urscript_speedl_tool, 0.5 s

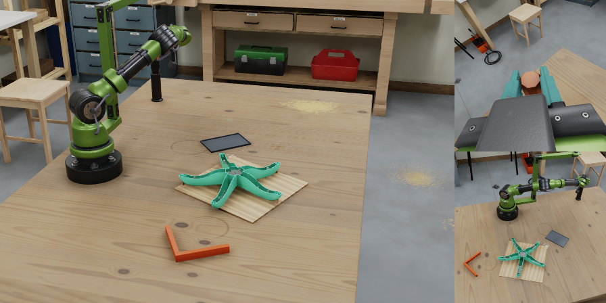R -291 601 2161, -57 42 71, 78 0 62, 32. Camera 809, 0 44 90, 100 1 0

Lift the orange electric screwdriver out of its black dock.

speedl(in_tool([-0.001, 0.000, 0.001, 0.00, 0.00, 0.00]), a=5)
rq_move(126)
